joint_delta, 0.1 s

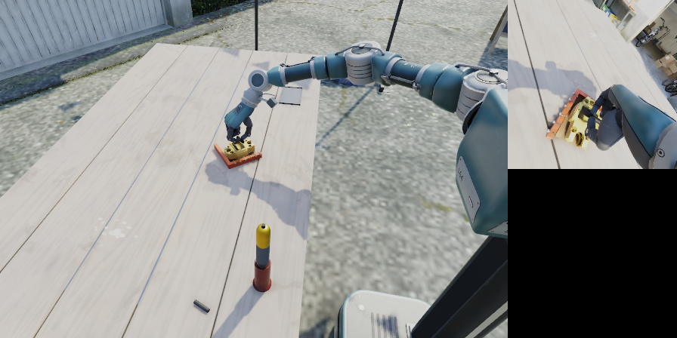R joints 78 49 -98 49 127 -50 -56, 660 -349 821, -5 1 -100, 76 65 -3, 0, tips 17 35 106, 19 55 108, 7 44 68, -10 41 61, -21 40 55. Torso joints 670. Base. Camera 426 527 1538, 15 -71 -69, -98 -20 -1

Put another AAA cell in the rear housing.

R481486516464519482476500t500502499i501497498m500500500r500500501l500500501 B500500500
